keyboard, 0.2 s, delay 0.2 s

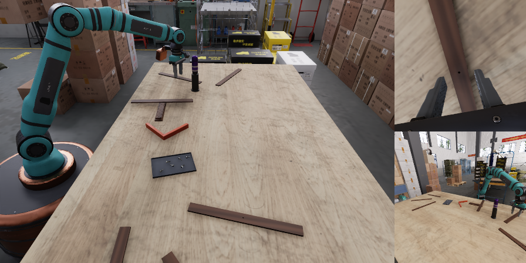R -123 545 1386, 0 100 0, -51 0 -86, 44. Base. Camera 572, -1 58 82, 100 1 0

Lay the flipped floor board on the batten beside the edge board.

> d3 f5 s1
